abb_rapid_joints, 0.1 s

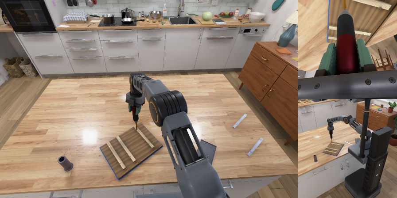R joints -17 57 58 11 76 44, 594 204 214, -22 14 -97, -51 -86 0, 35. Torso joints 555. Base. Camera 23 161 829, 73 -5 -68, -7 -100 0
MoveAbsJ [-17.2,56.6,57.7,11.5,75.9,44.0], vmax, fine, tool0;
g_MoveTo 34.8;
Set_torso [555.4];
Set_base [0.0,0.0,0.0];

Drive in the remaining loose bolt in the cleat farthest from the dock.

MoveAbsJ [-17.3,56.4,57.7,11.4,76.1,44.0], vmax, fine, tool0;
g_MoveTo 25.2;
